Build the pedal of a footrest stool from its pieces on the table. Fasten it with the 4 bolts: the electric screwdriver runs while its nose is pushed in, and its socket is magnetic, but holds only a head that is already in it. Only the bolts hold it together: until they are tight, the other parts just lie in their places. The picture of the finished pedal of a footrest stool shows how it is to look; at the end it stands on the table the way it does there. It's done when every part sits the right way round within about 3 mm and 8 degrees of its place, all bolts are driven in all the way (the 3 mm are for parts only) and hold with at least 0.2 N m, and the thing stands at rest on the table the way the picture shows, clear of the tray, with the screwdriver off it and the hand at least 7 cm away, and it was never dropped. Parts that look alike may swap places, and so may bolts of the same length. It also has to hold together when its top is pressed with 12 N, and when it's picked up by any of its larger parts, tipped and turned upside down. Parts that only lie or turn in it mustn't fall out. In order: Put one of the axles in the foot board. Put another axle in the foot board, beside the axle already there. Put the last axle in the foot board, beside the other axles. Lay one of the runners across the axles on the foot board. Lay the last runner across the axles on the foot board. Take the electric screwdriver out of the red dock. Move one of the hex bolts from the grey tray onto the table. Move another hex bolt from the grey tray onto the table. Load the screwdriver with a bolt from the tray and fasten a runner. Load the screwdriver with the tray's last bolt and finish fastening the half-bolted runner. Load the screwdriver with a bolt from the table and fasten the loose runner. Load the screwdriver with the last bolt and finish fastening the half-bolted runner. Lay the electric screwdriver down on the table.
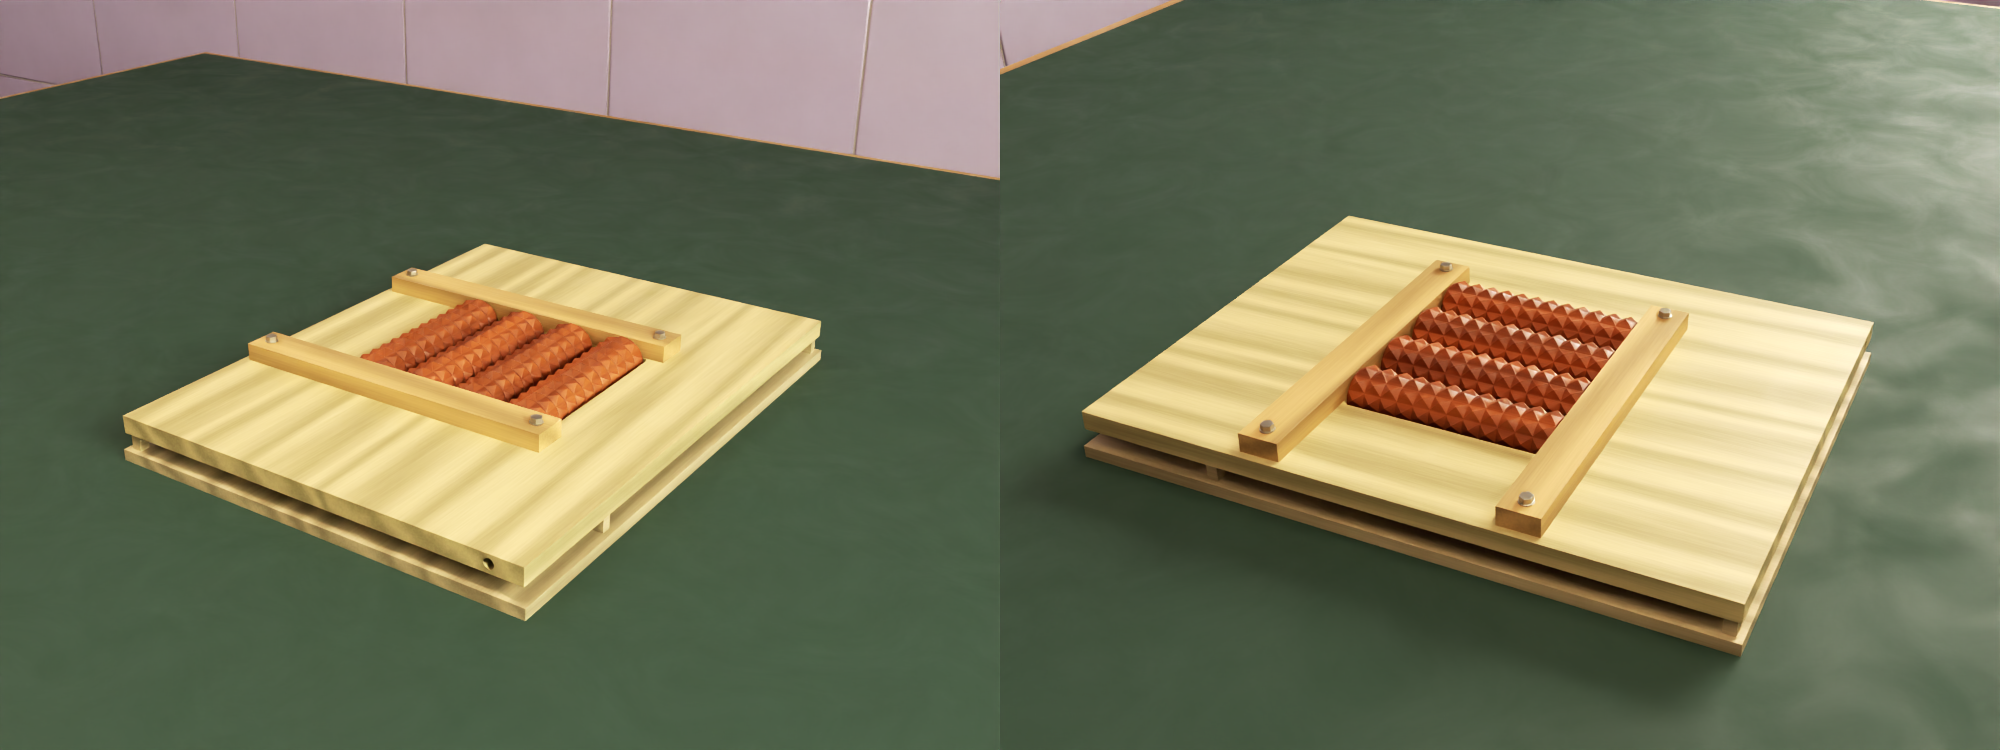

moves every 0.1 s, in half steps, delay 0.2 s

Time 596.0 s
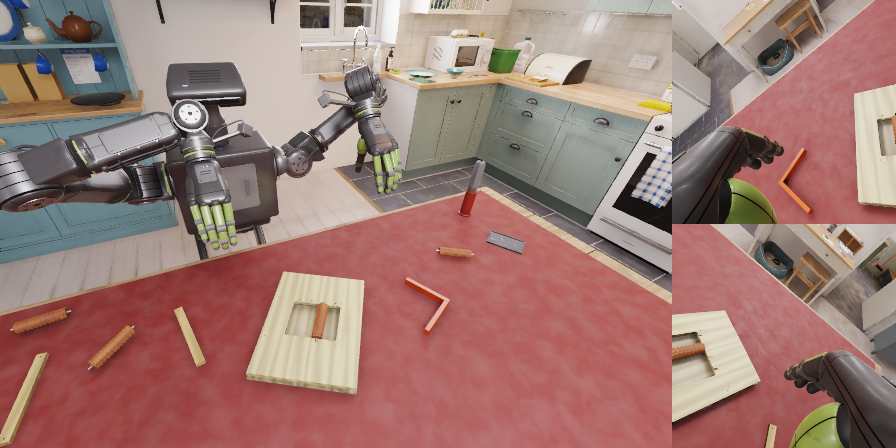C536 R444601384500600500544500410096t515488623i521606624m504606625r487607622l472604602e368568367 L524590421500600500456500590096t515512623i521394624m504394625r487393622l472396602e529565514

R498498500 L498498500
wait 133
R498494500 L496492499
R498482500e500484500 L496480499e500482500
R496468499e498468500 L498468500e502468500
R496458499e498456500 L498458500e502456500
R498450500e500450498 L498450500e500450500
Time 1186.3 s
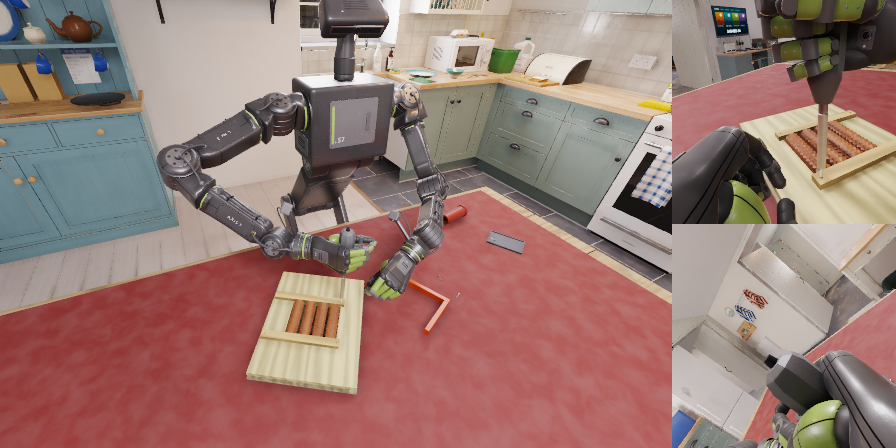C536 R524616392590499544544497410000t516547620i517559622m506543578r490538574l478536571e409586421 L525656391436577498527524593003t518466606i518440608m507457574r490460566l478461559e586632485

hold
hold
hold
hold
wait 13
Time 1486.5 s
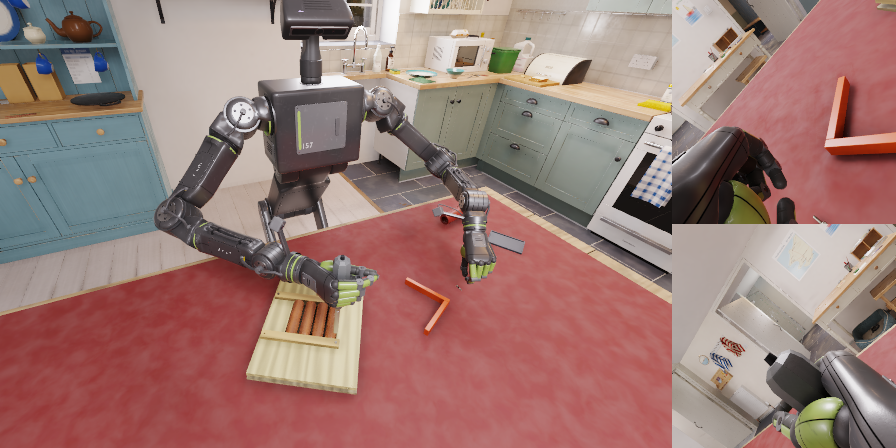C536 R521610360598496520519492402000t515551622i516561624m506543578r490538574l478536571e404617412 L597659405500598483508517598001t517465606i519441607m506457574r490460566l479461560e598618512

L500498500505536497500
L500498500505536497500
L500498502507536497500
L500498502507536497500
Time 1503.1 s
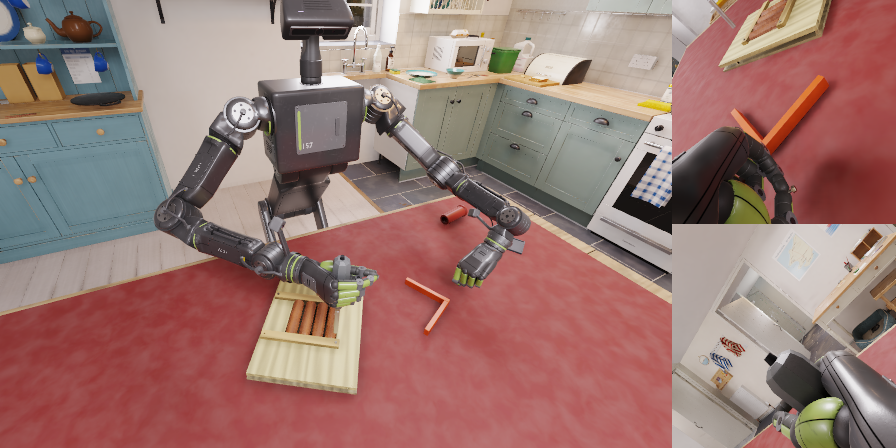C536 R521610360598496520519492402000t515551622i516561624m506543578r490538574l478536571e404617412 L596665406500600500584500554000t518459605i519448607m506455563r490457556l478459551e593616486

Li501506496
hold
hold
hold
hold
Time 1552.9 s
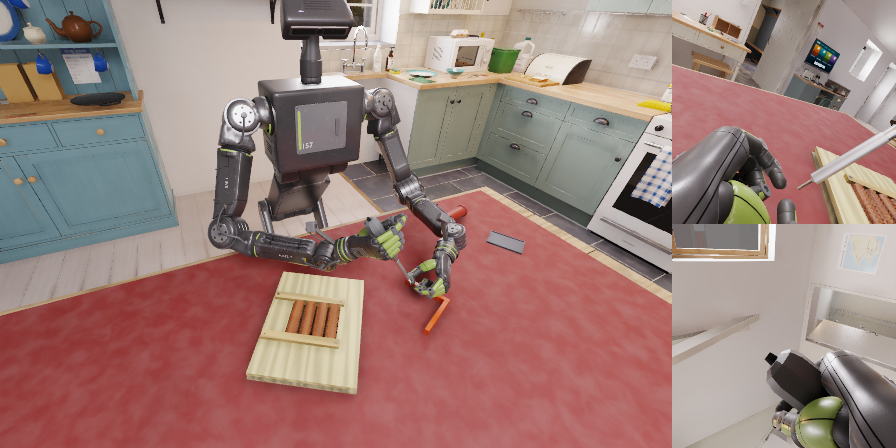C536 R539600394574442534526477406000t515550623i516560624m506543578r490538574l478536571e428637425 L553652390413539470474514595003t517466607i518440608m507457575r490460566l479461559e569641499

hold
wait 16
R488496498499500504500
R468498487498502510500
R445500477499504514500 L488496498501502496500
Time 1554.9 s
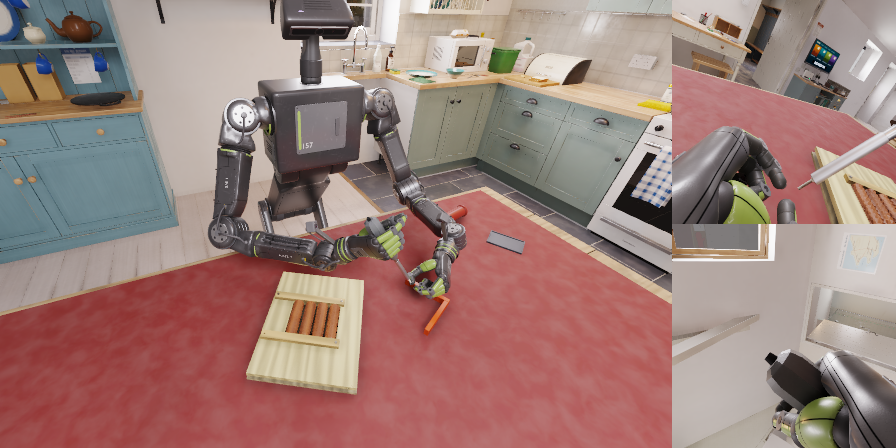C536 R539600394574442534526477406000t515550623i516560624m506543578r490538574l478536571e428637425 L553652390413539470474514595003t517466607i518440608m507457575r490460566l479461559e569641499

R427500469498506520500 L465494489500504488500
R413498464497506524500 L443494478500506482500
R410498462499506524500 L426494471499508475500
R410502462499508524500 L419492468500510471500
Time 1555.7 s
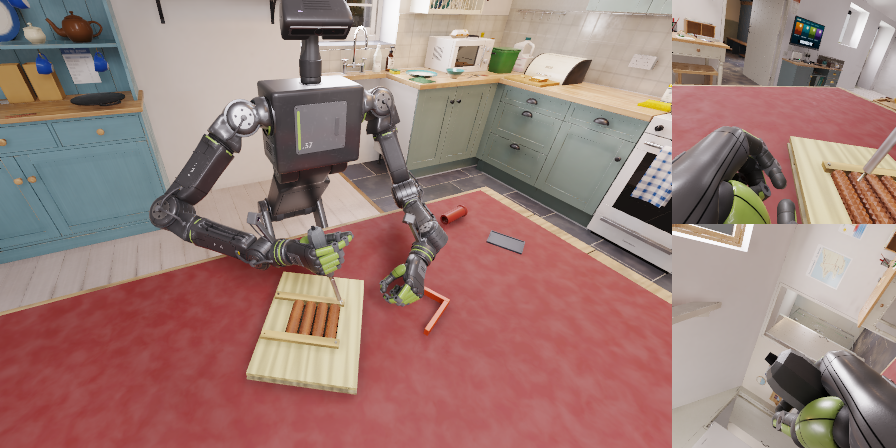C536 R506602378591468527523484404000t515550623i516560624m506543578r490538574l478536571e394622424 L531652380424561478488519597003t517466607i518440608m507457575r490460566l479461559e566639491

R420500464499508526500 L412494468498510469500
R427504467497506524500 L416494469500510471500
R436510471498504520500 L422496472499508473500
R453516478499504514500 L441496478500506480500
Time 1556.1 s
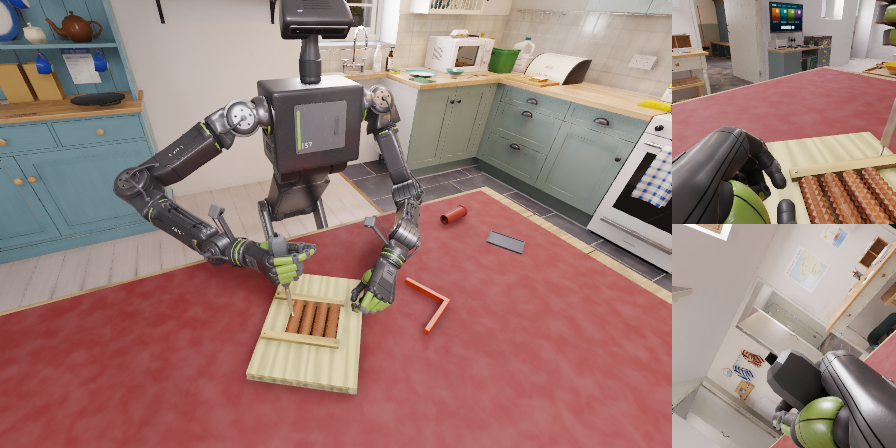C536 R488604369597486522520488403000t515550623i516560624m506543578r490538574l478536571e378603424 L512652373439577483501522598003t517466607i518440608m507457575r490460566l479461559e564634478

R472522488498502510500 L462496488499504485500
R488524498 L481496494500502492500
R498516502 L492496498
R501510504500500502500 L500496502
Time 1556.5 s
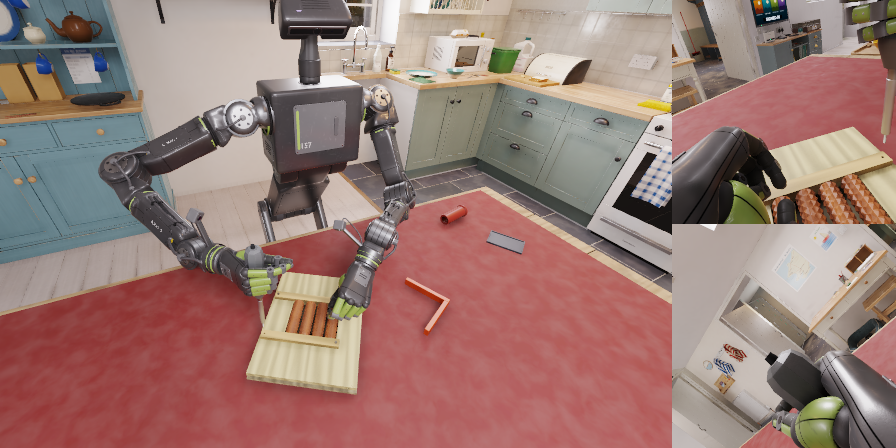C536 R478609364598495520519490402000t515550623i516560624m506543578r490538574l478536571e373593425 L500652368450585486508521597003t517466607i518440608m507457575r490460566l479461559e556631469

L501496504498500500500
hold
hold
hold
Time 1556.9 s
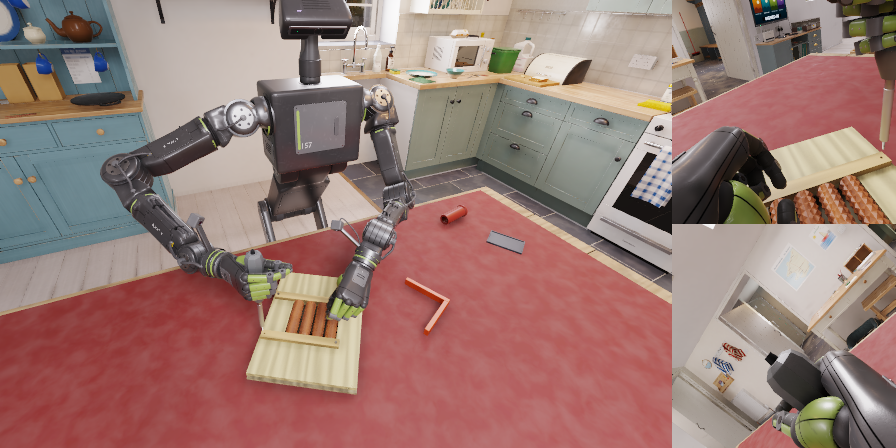C536 R478612364598495520519490402000t515550623i516560624m506543578r490538574l478536571e374594425 L500651368450586486508521597003t517466607i518440608m507457575r490460566l479461559e555630468

hold
hold
hold
hold
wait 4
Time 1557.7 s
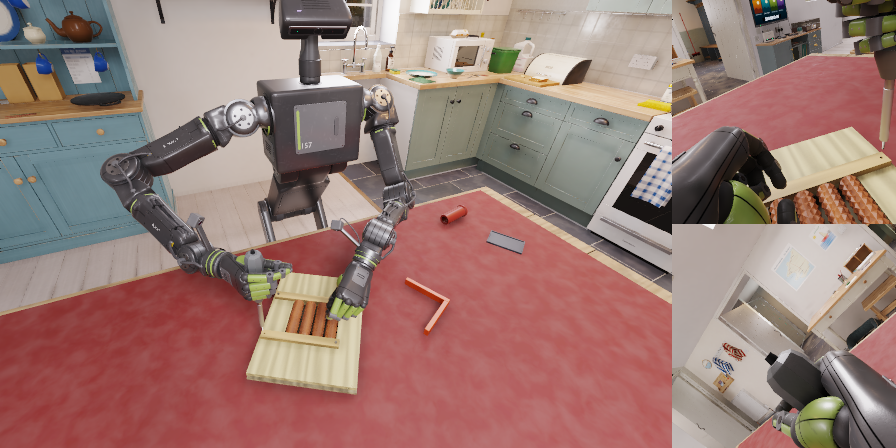C536 R478612364598495520519490402000t515550623i516560624m506543578r490538574l478536571e374594425 L500651368450586485508521597003t517466607i518440608m507457575r490460566l479461559e555630468

hold
hold
hold
hold
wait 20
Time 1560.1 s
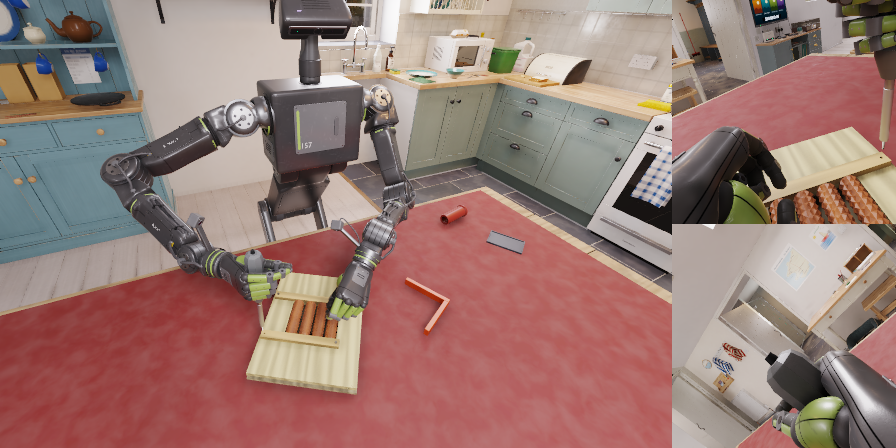C536 R478612364598495520519490402000t515550623i516560624m506543578r490538574l478536571e374594425 L500651368450586485508521597003t517466607i518440608m507457575r490460566l479461559e555630468

hold
hold
hold
hold
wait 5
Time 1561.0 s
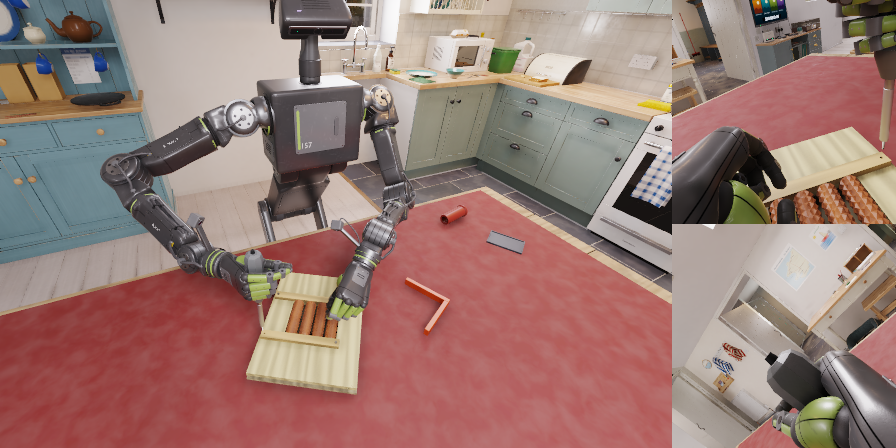C536 R478612364598495520519490402000t515550623i516560624m506543578r490538574l478536571e374594425 L500651368450586485508521597003t517466607i518440608m507457575r490460566l479461559e555630468

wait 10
R503498505
R505500507
R507504507
R505506505
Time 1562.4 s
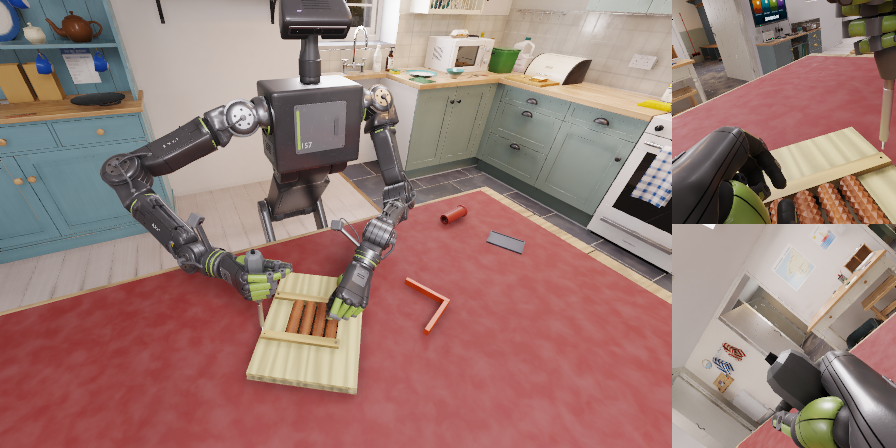C536 R478612365598495520519490402000t515550623i516560624m506543578r490538574l478536571e374594425 L500651368450586485508521597003t517466607i518440608m507457575r490460566l479461559e555630468

R501506504
R499504504
R500504502
R500502502
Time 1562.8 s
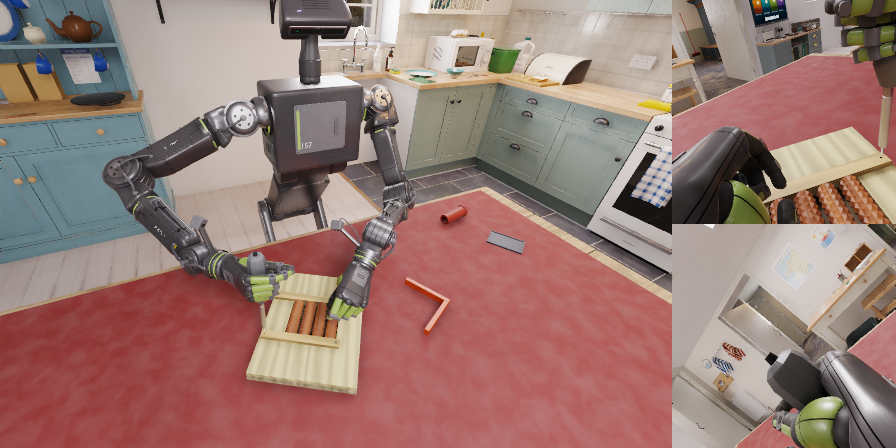C536 R479614365598495520519490402000t515550623i516560624m506543578r490538574l478536571e374596425 L500651368450586485508521597003t517466607i518440608m507457575r490460566l479461559e555630468

R500500502
hold
R502498502
R502498502
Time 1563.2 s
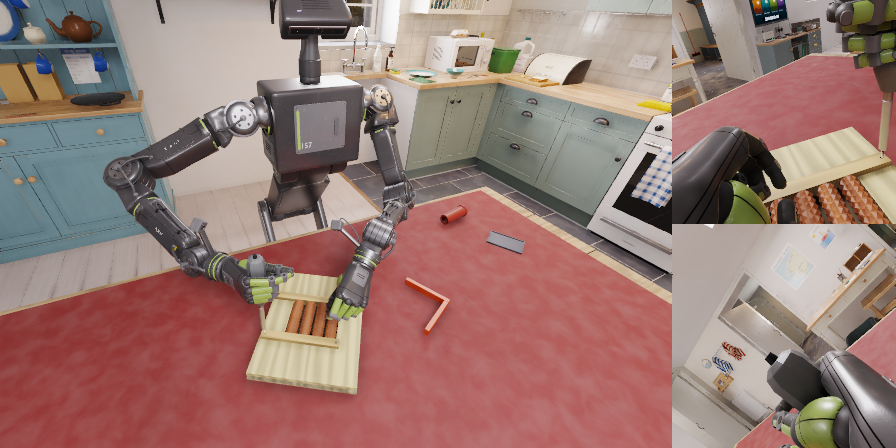C536 R479615365598495520519490402000t515550623i516560624m506543578r490538574l478536571e374596425 L500651368450586485508521597003t517466607i518440608m507457575r490460566l479461559e555630468

hold
R500500502
hold
R499502504
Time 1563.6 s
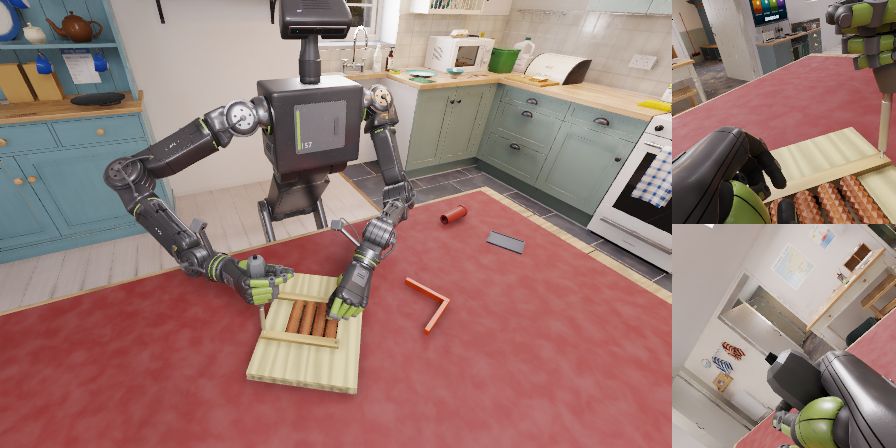C536 R479615365598495520519490402000t515550623i516560624m506543578r490538574l478536571e374596425 L500651368450586485508521597003t517466607i518440608m507457575r490460566l479461559e555630468

hold
R500502502
R500502502
hold
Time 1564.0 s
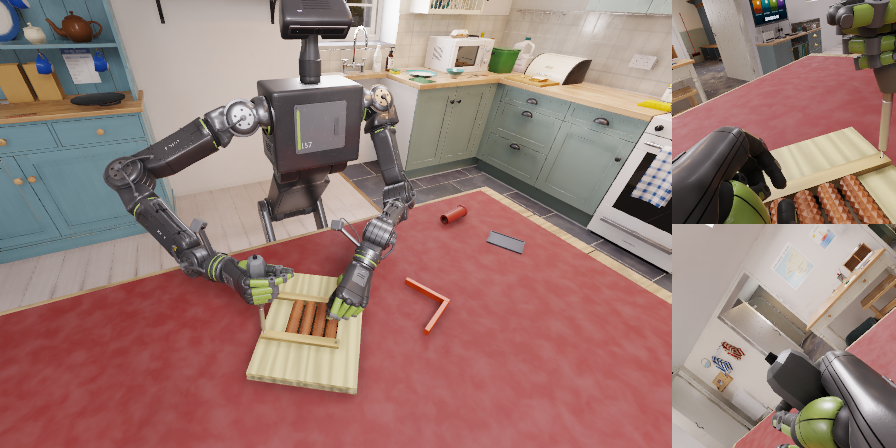C536 R479615365598495520519489402000t515550623i516560624m506543578r490538574l478536571e374596425 L500651368450586485508521597003t517466607i518440608m507457575r490460566l479461559e555630468

hold
hold
hold
hold
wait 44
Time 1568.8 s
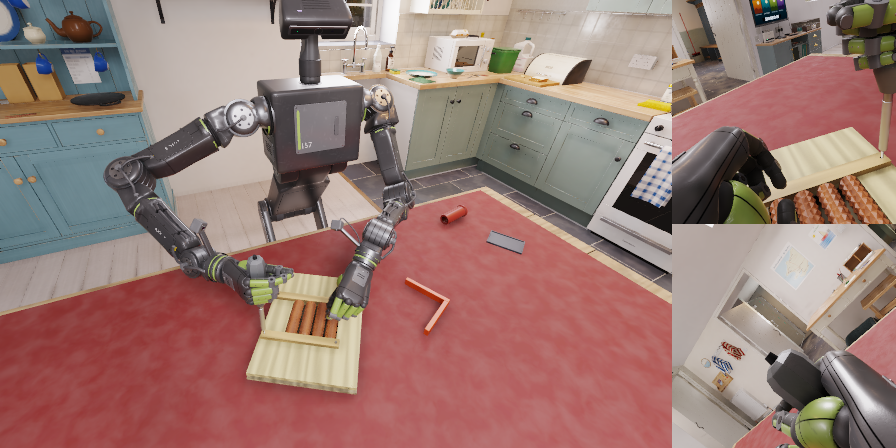C536 R479615365598495520519489402000t515551623i516560624m506543578r490538574l478536571e374596425 L500651368450586485508521597003t517466607i518440608m507457575r490460566l479461559e555630468

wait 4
R500498502
R500490502
R502486502
hold
hold
R501496504
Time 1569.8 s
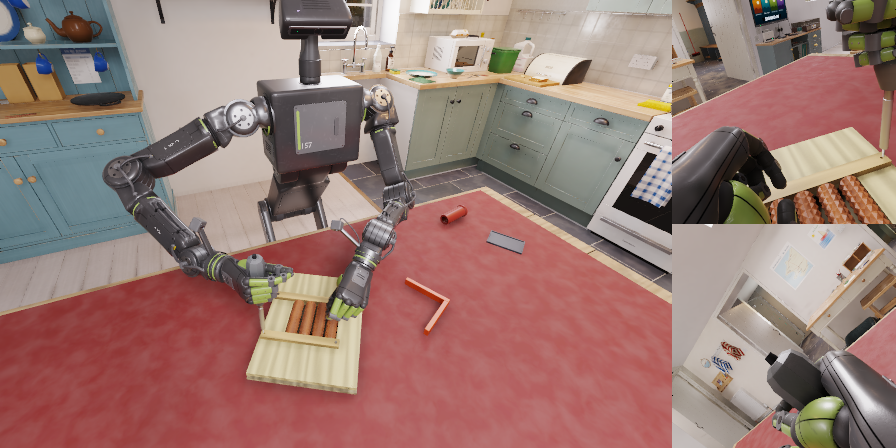C536 R478615365598495520519490402000t515550623i516560624m506543578r490538574l478536571e374596425 L500651368450586485508521597003t517466607i518440608m507457575r490460566l479461559e555630468

hold
R502498502
R502498502
R502498502
R502500502
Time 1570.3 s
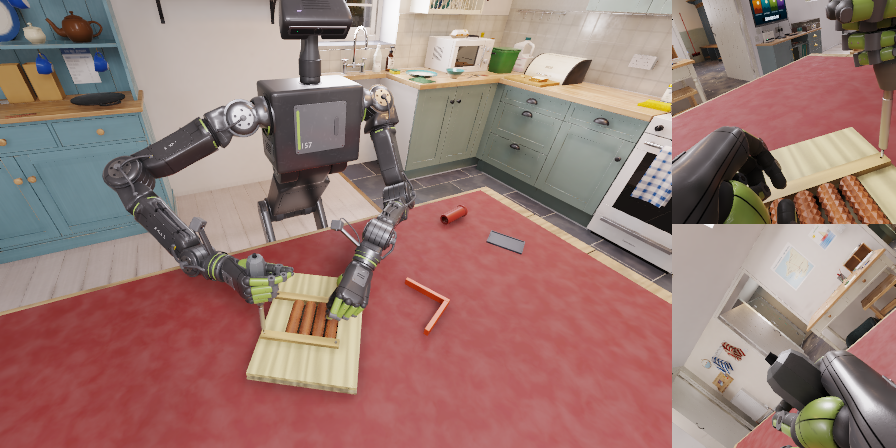C536 R479615365598495520519490402000t515550623i516560624m506543578r490538574l478536571e374596425 L500651368450586485508521597003t517466607i518440608m507457575r490460566l479461559e555630468

R501500504
hold
hold
hold
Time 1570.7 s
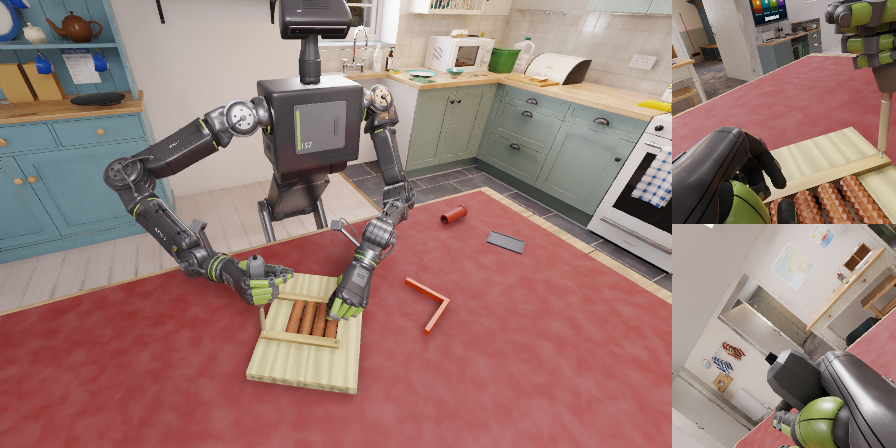C536 R479615365598495520519490402000t515550623i516560624m506543578r490538574l478536571e375596425 L500651368450586485508521597003t517466607i518440608m507457575r490460566l479461559e555630468

hold
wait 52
R501498504
R500500502
hold
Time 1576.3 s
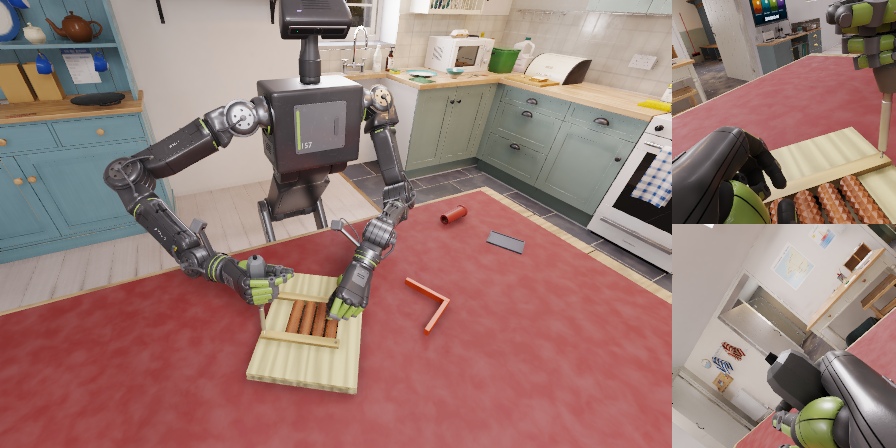C536 R479615365598495520519490402000t515550623i516560624m506543578r490538574l478536571e374596425 L500651368450586485508521597003t517466607i518440608m507457575r490460566l479461559e555630468

R502498502
R501498504
hold
R499498504
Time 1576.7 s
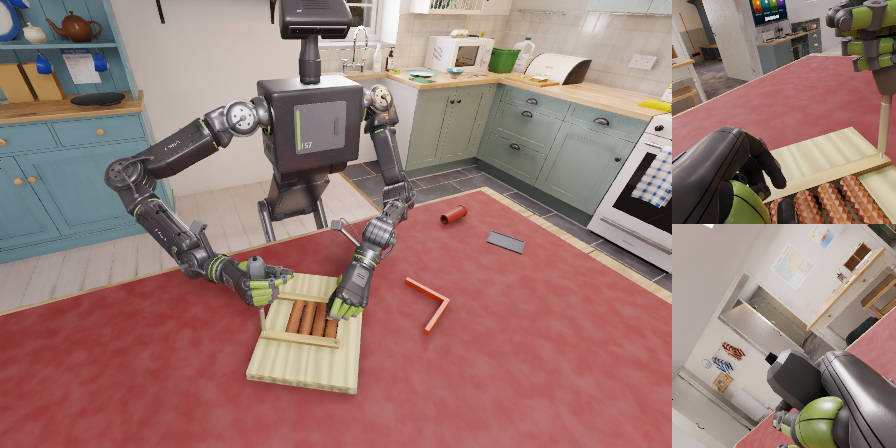C536 R479616365598494520519490402000t515550623i516560624m506543578r490538574l478536571e375597425 L500651368450586485508521597003t517466607i518440608m507457575r490460566l479461559e555630468

hold
R502498502
hold
hold
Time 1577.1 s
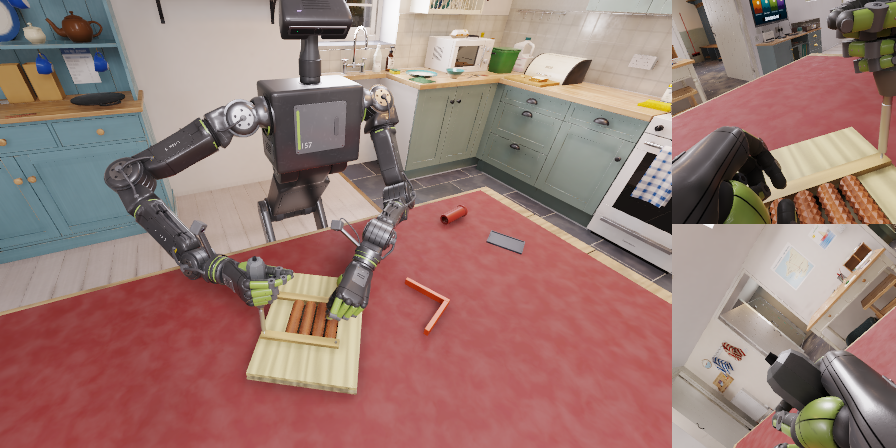C536 R478616365598494520519490402000t515550623i516560624m506543578r490538574l478536571e375597425 L500651368450586485508521597003t517466607i518440608m507457575r490460566l479461559e555630468

hold
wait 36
R501496504499500504500
hold
hold
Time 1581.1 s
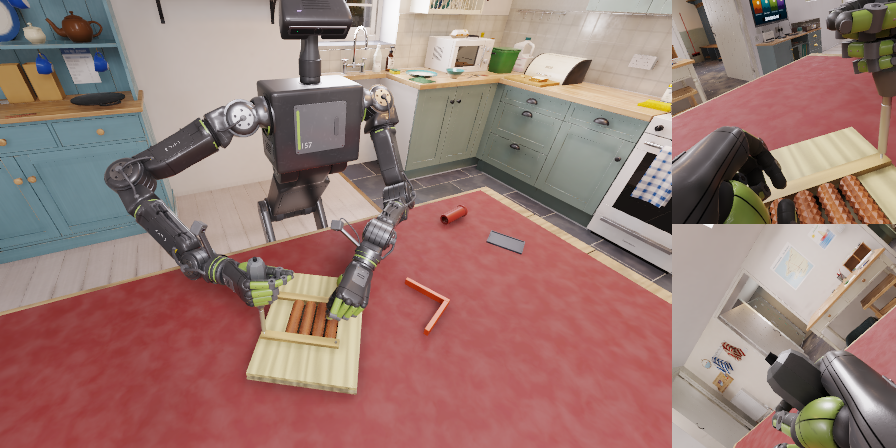C536 R479616365598494520519490402000t515551623i516560624m506543578r490538574l478536571e375597425 L500651368450586485508521597003t517466607i518440608m507457575r490460566l479461559e555630468

hold
hold
hold
hold
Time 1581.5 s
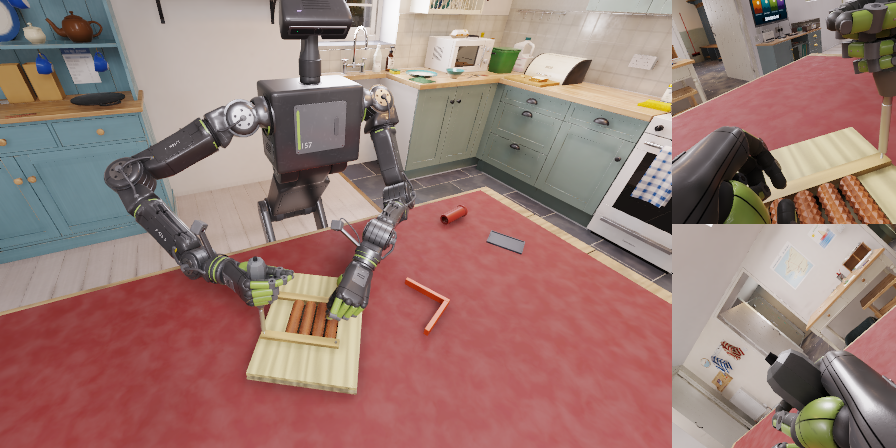C536 R479616365598495520519490402000t515551623i516560624m506543578r490538574l478536571e375597425 L500651368450586485508521597003t517466607i518440608m507457575r490460566l479461559e555630468

hold
hold
hold
hold
hold
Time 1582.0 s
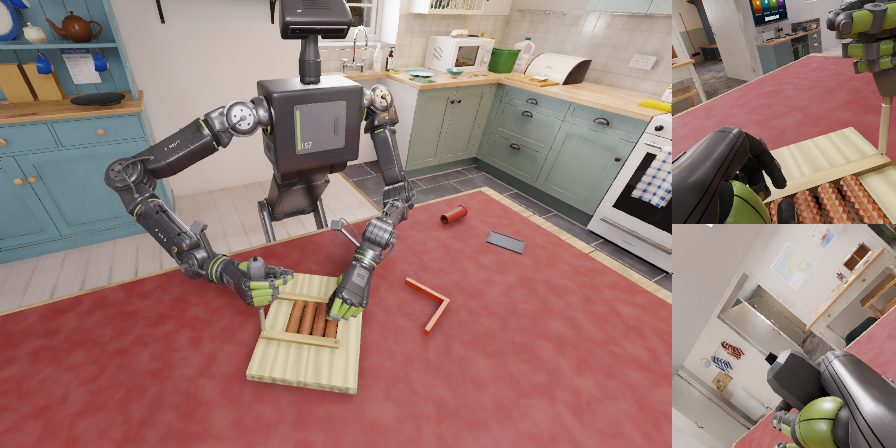C536 R479616365598495520519490402000t515551623i516560624m506543578r490538574l478536571e375597425 L500651368450586485508521597003t517466607i518440608m507457575r490460566l479461559e555630468

hold
hold
R500494502
R500492502
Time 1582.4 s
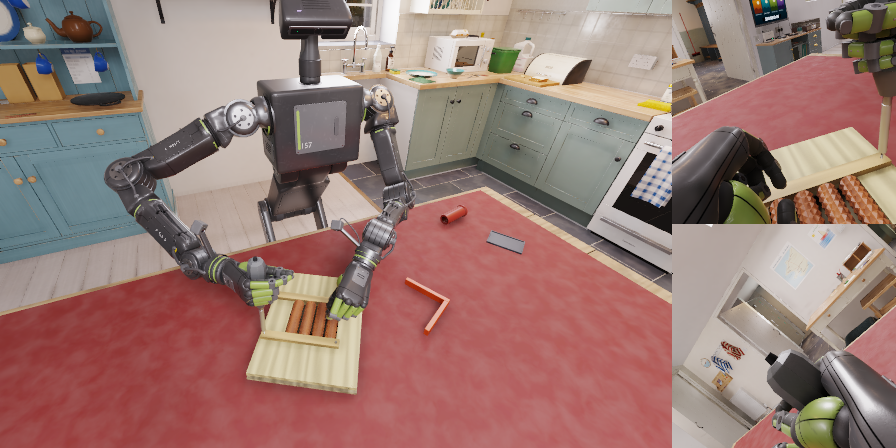C536 R479616365598495520519490402000t515551623i516560624m506543578r490538574l478536571e375597425 L500651368450586485508521597003t517466607i518440608m507457575r490460566l479461559e555630468

R496492499
R495494497
hold
R498500502
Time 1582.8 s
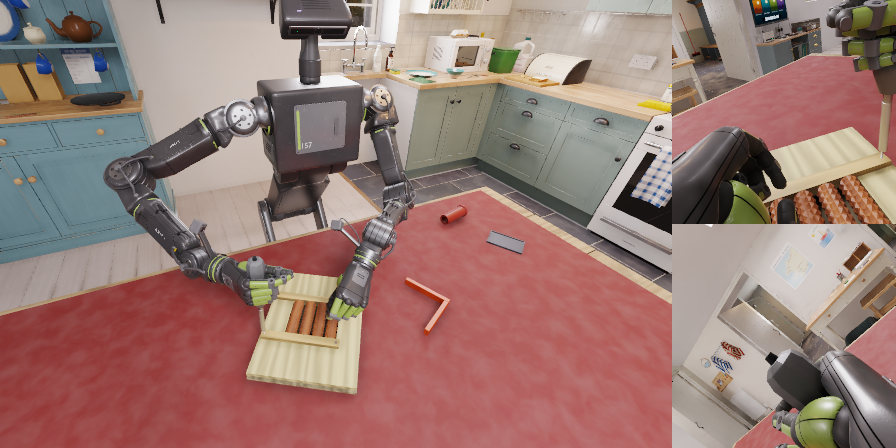C536 R478616364598495520519490402000t515551623i516560624m506543578r490538574l478536571e375596425 L500651368450586485508521597003t517466607i518440608m507457575r490460566l479461559e555630468

hold
R497502504
hold
R498500500
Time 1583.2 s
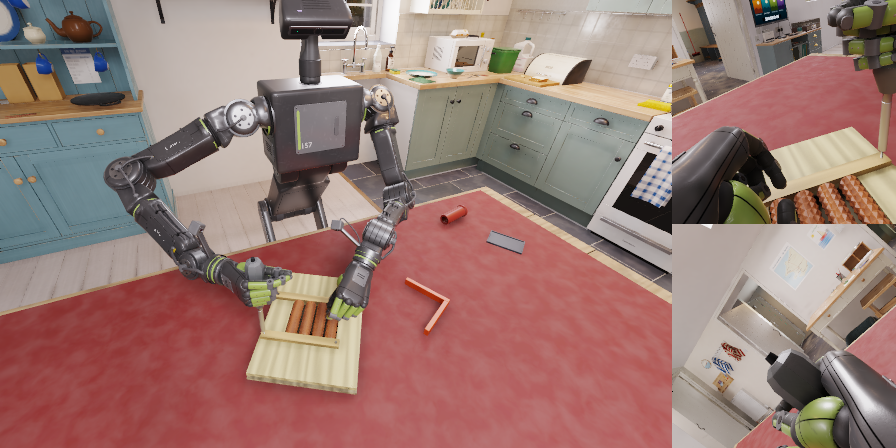C536 R478616364598494520519490402000t515551623i516560624m506543578r490538574l478536571e375596425 L500651368450586485508521597003t517466607i518440608m507457575r490460566l479461559e555630468

hold
R500496500
R502496500
R502496502
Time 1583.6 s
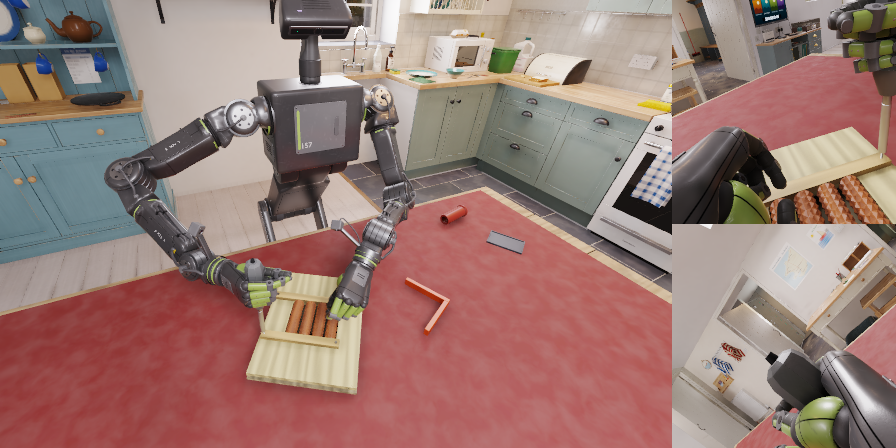C536 R478616364598494520519490402000t515551623i516560624m506543578r490538574l478536571e375597425 L500651368450586485508521597003t517466607i518440608m507457575r490460566l479461559e555630468

Ri502487495
R499498506
hold
R497498505
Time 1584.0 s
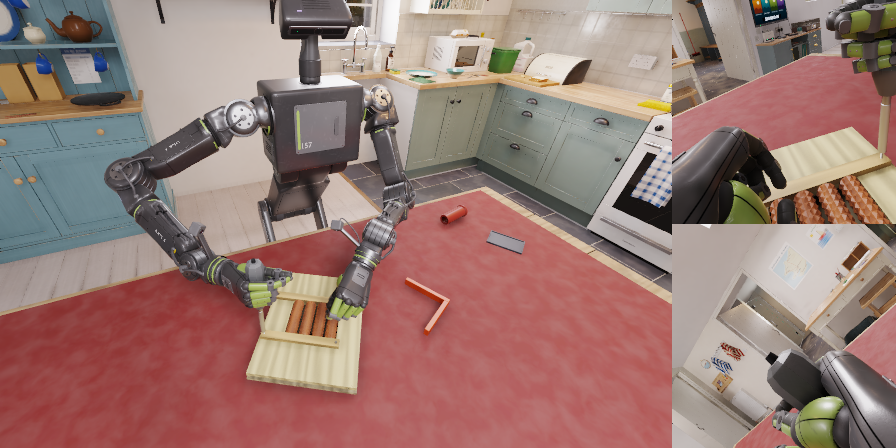C536 R478616364598494519519491402000t515551623i516560624m506543578r490538574l478536571e375597425 L500651368450586485508521597003t517466607i518440608m507457575r490460566l479461559e555630468

R497498504
R500498500
R500498500
hold
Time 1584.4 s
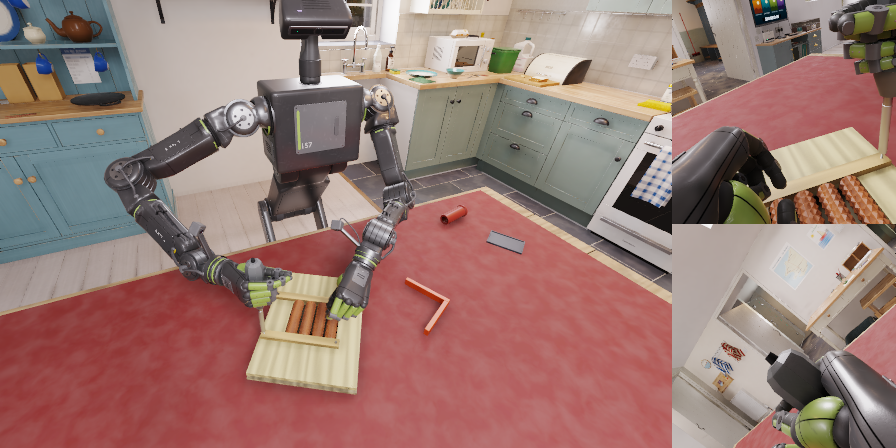C536 R478617364598494519519490402000t515551623i516560624m506543578r490538574l478536571e375597425 L500651368450586485508521597003t517466607i518440608m507457575r490460566l479461559e555630468

hold
hold
hold
hold
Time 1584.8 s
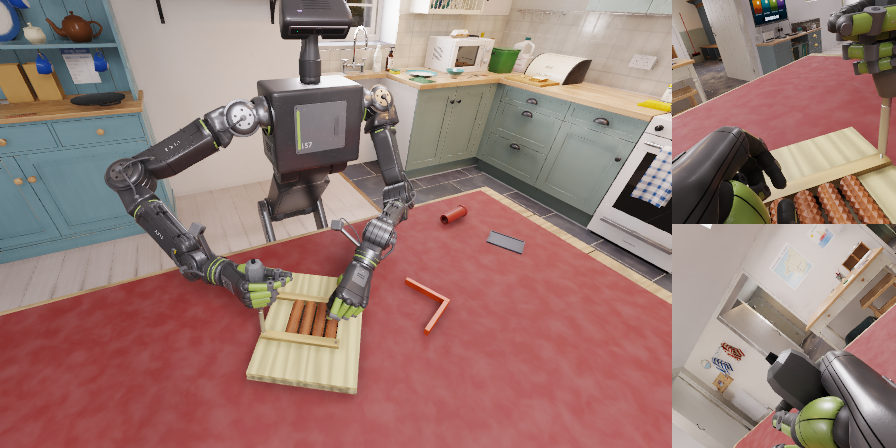C536 R478617364598494519519490402000t515551623i516560624m506543578r490538574l478536571e375597425 L500651368450586485508521597003t517466607i518440608m507457575r490460566l479461559e555630468

hold
hold
hold
hold
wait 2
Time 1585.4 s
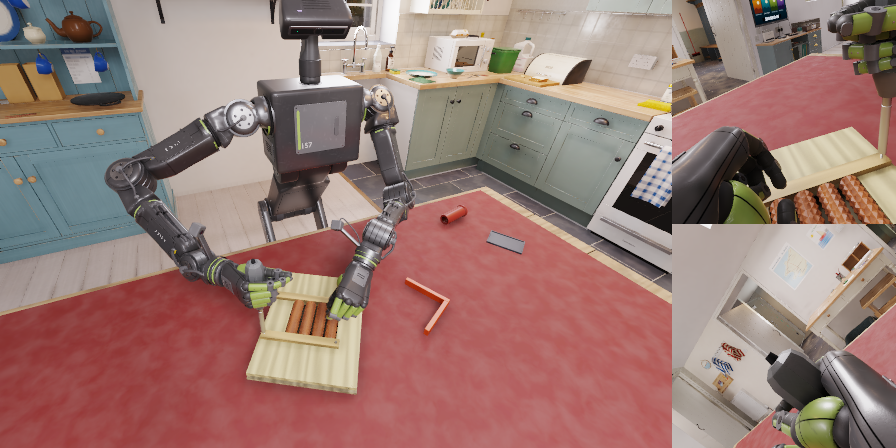C536 R478617364598494519519490402000t515551623i516560624m506543578r490538574l478536571e375597425 L500651368450586485508521597003t517466607i518440608m507457575r490460566l479461559e555630468

hold
hold
hold
hold
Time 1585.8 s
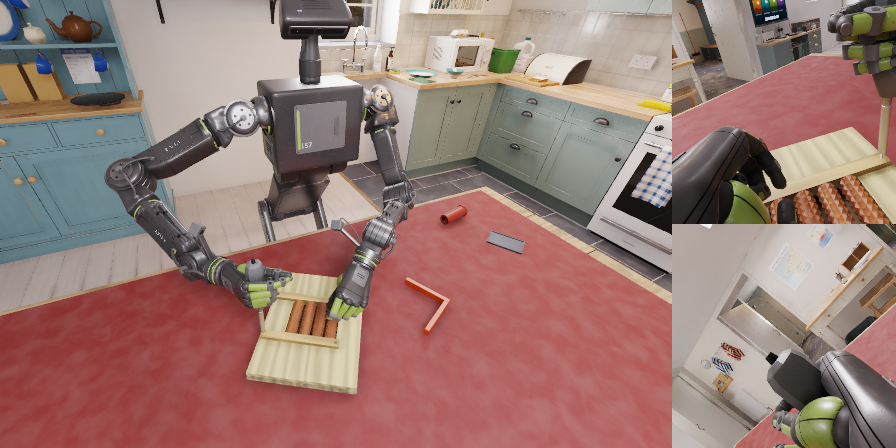C536 R478617364598494519519490402000t515551623i516560624m506543578r490538574l478536571e375597425 L500651368450586485508521597003t517466607i518440608m507457575r490460566l479461559e555630468

hold
hold
hold
hold
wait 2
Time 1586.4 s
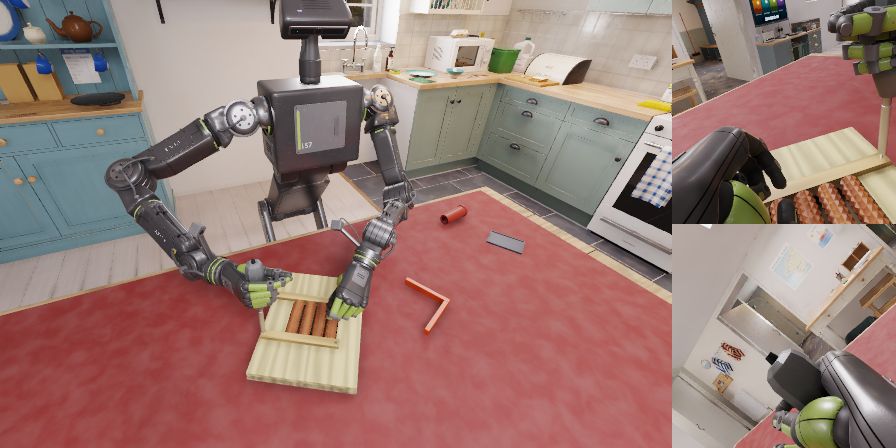C536 R478617364598494519519490402000t515551623i516560624m506543578r490538574l478536571e375597425 L500651368450586485508521597003t517466607i518440608m507457575r490460566l479461559e555630468

hold
hold
hold
hold
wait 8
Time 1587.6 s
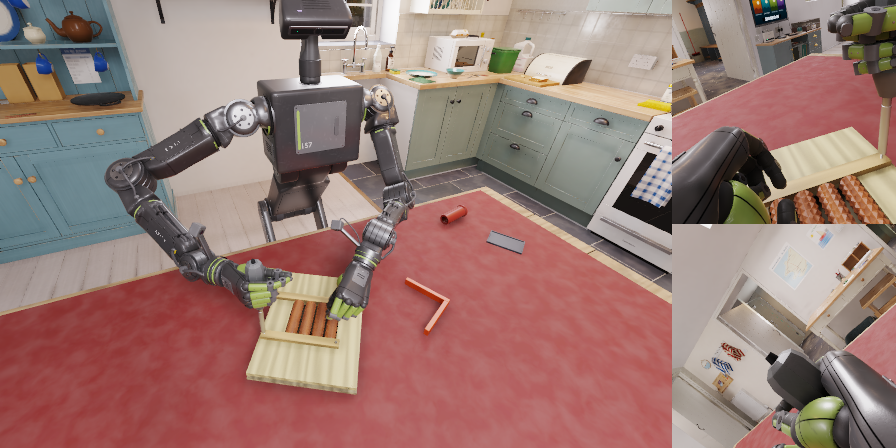C536 R478617364598494519519490402000t515551623i516560624m506543578r490538574l478536571e375597425 L500651368450586485508521597003t517466607i518440608m507457575r490460566l479461559e555630468

hold
hold
hold
hold
hold
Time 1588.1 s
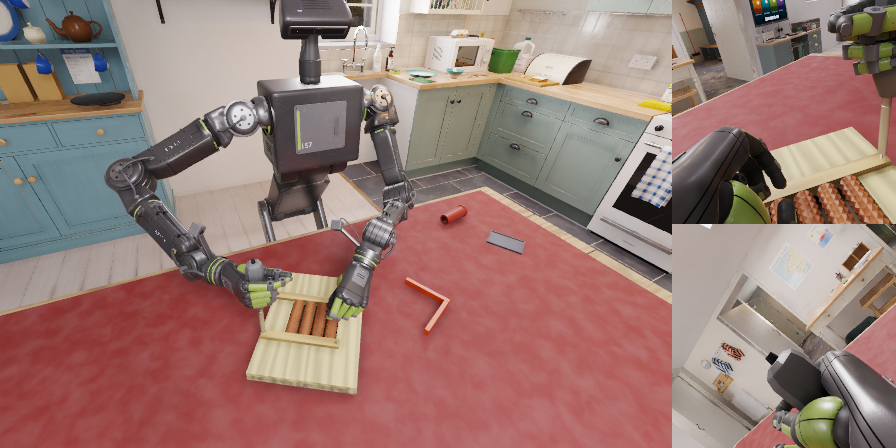C536 R478617364598494519519490402000t515551623i516560624m506543578r490538574l478536571e375597425 L500651368450586485508521597003t517466607i518440608m507457575r490460566l479461559e555630468

hold
hold
hold
hold
hold
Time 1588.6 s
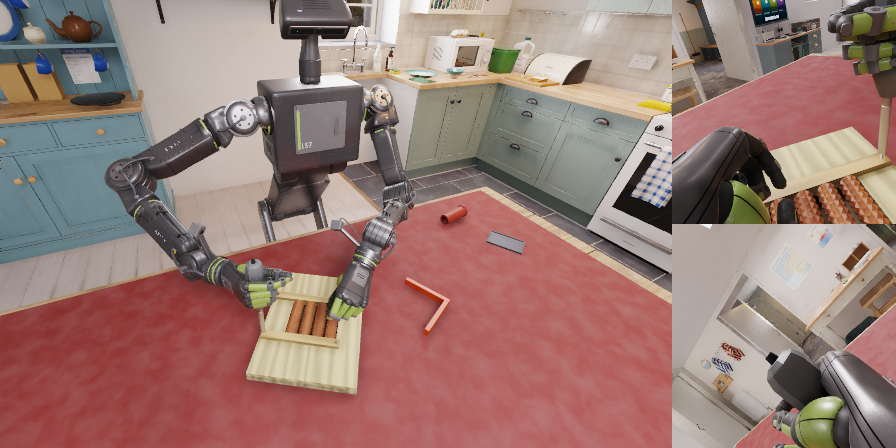C536 R478617364598494519519490402000t515551623i516560624m506543578r490538574l478536571e375597425 L500651368450586485508521597003t517466607i518440608m507457575r490460566l479461559e555630468

hold
hold
hold
hold
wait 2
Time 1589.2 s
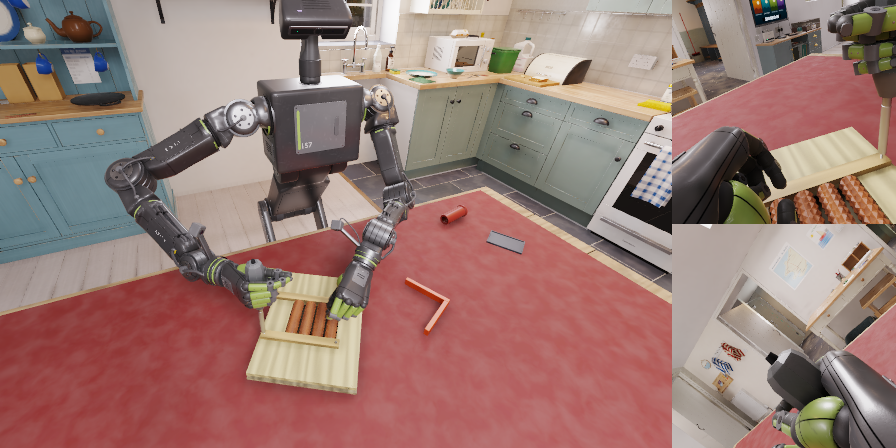C536 R478617364598494519519490402000t515551623i516560624m506543578r490538574l478536571e375597425 L500651368450586485508521597003t517466607i518440608m507457575r490460566l479461559e555630468

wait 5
R500498502
hold
R499500504
hold
R502496502500500502500
R500496502499500504500
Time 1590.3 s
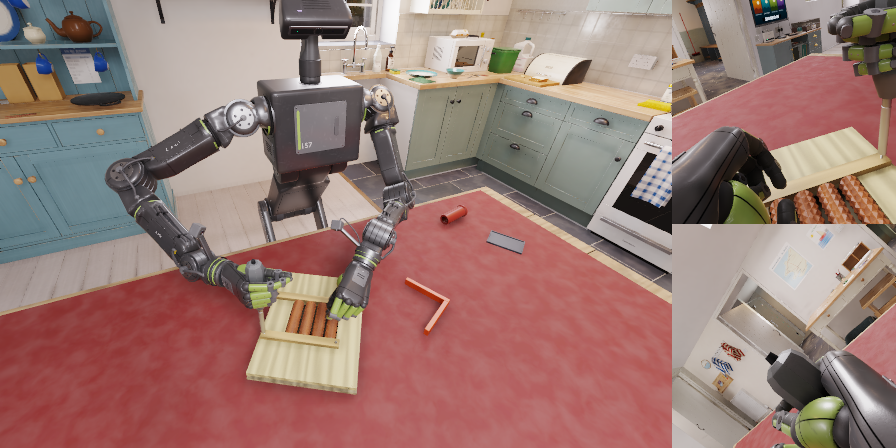C536 R478617364598494519519490402000t515551623i516560624m506543578r490538574l478536571e375597425 L500651368450586485508521597003t517466607i518440608m507457575r490460566l479461559e555630468

hold
hold
hold
hold
